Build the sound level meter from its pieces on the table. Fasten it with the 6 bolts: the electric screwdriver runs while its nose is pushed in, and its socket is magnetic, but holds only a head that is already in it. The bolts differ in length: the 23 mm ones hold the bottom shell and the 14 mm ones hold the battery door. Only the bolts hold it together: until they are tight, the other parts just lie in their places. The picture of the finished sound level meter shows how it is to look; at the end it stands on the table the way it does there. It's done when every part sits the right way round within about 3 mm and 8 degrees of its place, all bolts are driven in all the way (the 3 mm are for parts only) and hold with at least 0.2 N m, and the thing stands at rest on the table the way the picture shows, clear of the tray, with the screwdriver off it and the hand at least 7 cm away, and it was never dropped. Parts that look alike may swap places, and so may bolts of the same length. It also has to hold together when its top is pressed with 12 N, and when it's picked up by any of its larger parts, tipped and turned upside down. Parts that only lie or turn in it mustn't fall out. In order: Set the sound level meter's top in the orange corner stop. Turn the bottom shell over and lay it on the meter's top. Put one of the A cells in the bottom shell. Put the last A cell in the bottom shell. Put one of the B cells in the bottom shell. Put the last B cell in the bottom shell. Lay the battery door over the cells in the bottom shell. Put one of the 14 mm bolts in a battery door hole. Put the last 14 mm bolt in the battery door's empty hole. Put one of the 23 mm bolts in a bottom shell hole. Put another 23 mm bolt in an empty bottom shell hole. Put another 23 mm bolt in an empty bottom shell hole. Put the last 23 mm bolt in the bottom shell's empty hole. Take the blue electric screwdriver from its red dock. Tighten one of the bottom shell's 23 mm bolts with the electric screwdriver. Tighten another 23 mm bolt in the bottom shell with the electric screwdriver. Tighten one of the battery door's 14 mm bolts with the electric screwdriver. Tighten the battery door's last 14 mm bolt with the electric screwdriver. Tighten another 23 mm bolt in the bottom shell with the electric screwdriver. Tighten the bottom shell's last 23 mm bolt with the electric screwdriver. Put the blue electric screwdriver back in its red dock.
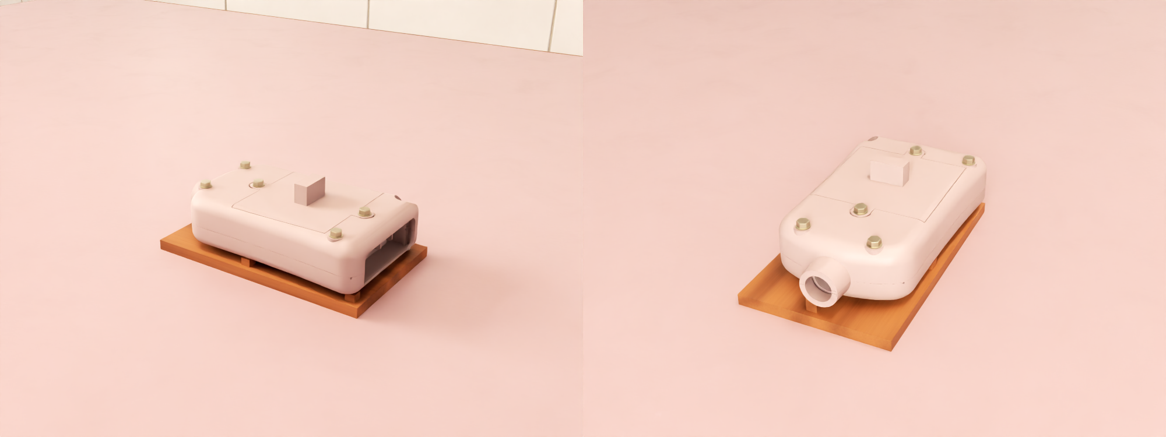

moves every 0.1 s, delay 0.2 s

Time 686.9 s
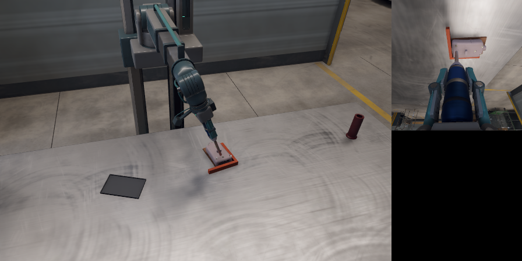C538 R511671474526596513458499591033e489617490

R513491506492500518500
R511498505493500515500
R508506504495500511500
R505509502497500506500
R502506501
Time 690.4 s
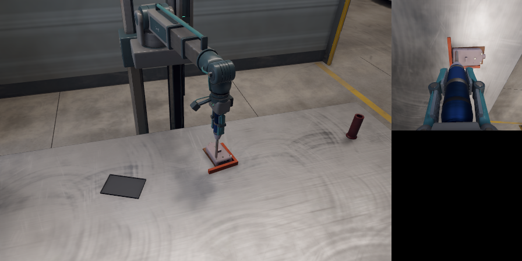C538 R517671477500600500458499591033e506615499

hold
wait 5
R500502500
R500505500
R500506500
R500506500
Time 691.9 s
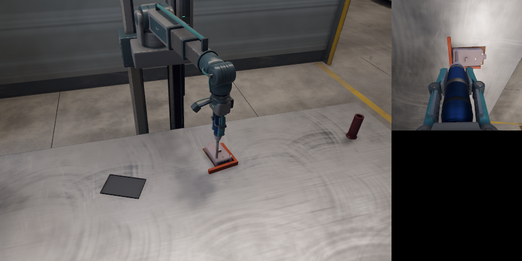C538 R517673477500600500458500591033e507617499

hold
R500507500
R500508500
hold
hold
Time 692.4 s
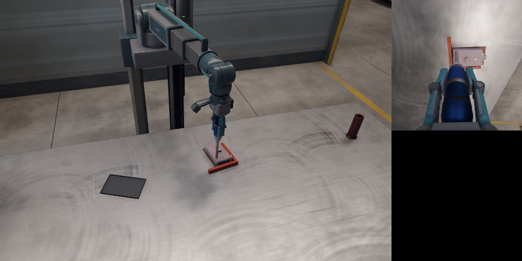C538 R517674477500600500458500591033e507617499

hold
R500508500
hold
hold
R500509499
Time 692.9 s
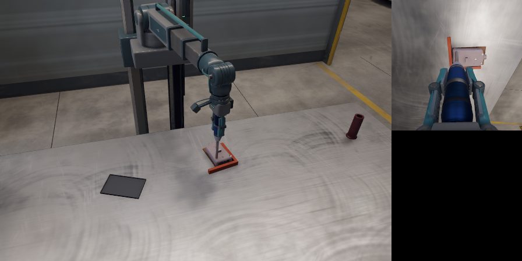C538 R517674477500600500458500591033e507617499

hold
hold
R500508500
hold
hold
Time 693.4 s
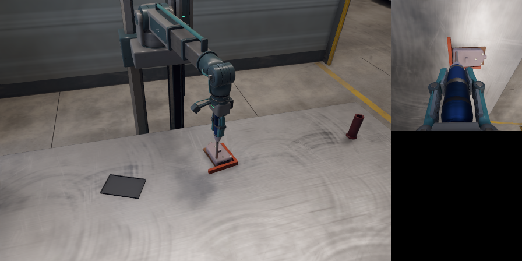C538 R517674477500600500458500591033e506617499

R500508500
hold
R500509500
hold
hold
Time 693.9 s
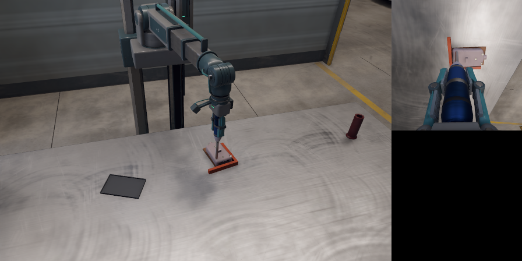C538 R517674477500600500458500591033e506617499

hold
hold
hold
hold
hold
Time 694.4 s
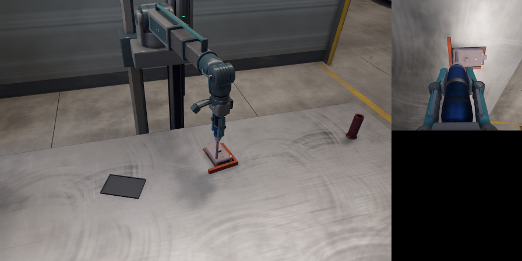C538 R517674477500600500458500591033e506617499

hold
hold
R500509500
hold
hold
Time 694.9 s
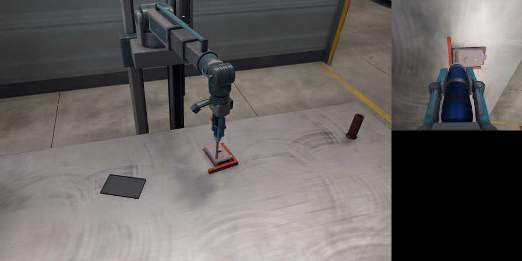C538 R517674477500600500458500591033e506618499

hold
hold
hold
hold
hold
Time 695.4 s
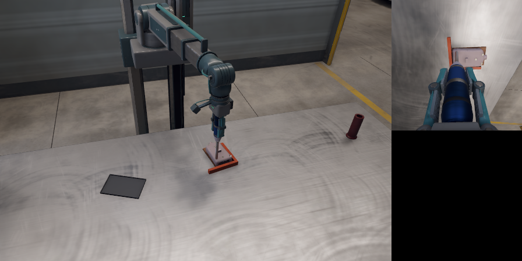C538 R517674477500600500458500591033e506618499

hold
R500509499
hold
hold
hold
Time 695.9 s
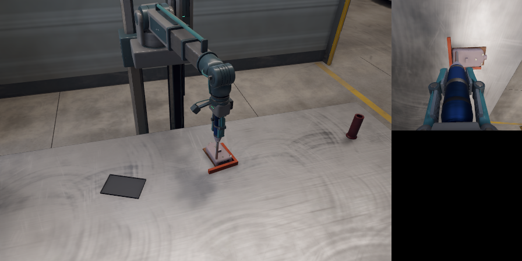C538 R517675477500600500458500591033e506618499

hold
hold
hold
hold
hold
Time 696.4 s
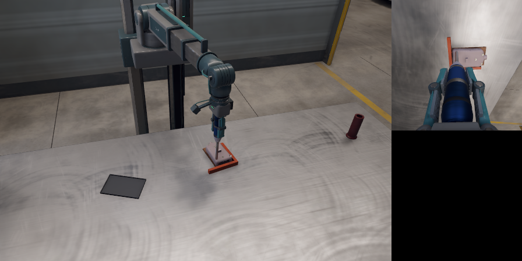C538 R517675477500600500458500591033e506618499

R500509500
hold
hold
hold
hold
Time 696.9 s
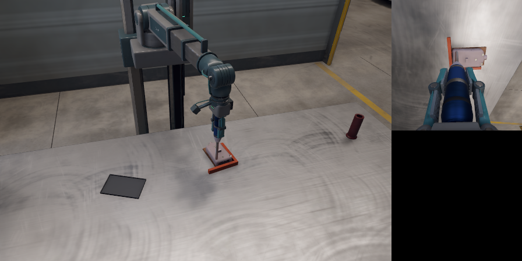C538 R517675477500600500458500591033e506618499

hold
hold
hold
hold
hold
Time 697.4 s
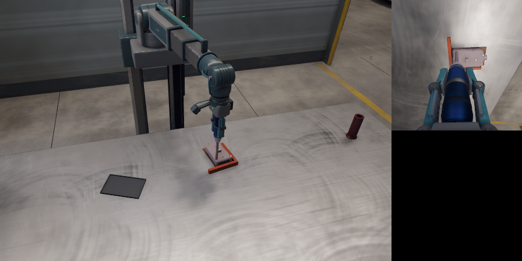C538 R517675477500600500458500591033e506618499

hold
hold
hold
R500509500
hold
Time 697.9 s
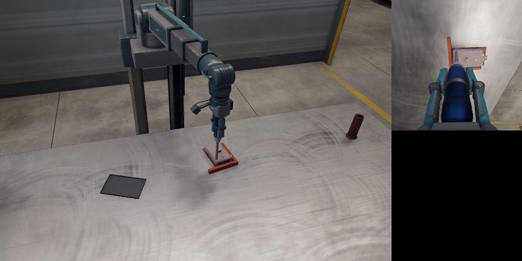C538 R517675477500600500458500591033e506618499

hold
hold
R500508499
hold
hold
hold
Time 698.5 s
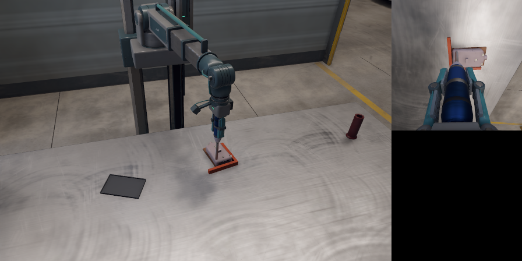C538 R517675477500600500458500591033e506618499

hold
hold
hold
hold
hold
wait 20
